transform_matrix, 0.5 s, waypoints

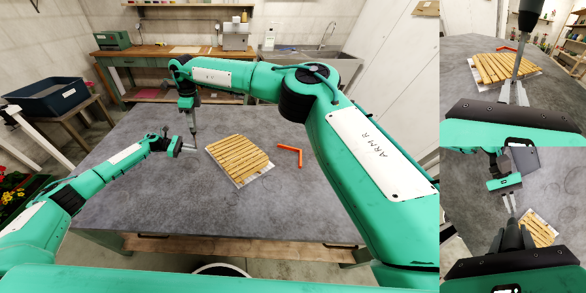R 654 150 247, 0 -1 -100, 100 -7 0, 34. L 654 159 80, 0 -98 -19, -100 0 0, 12. Base. Camera 139 7 601, 72 4 -69, 5 -100 0
right matrix: 0.072 0.997 0.003 0.654 0.997 -0.072 -0.007 0.150 -0.007 0.004 -1.000 0.247; gripper: 0.034
left matrix: 0.003 -1.000 0.002 0.654 -0.188 -0.002 -0.982 0.159 0.982 0.002 -0.188 0.080; gripper: 0.012
base: 0.000 0.000 0.000

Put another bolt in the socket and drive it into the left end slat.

right matrix: 0.072 0.997 0.008 0.656 0.997 -0.072 -0.005 0.144 -0.004 0.008 -1.000 0.255; gripper: 0.025
left matrix: 0.000 -1.000 0.002 0.654 -0.192 -0.002 -0.981 0.169 0.981 -0.001 -0.192 0.077; gripper: 0.010
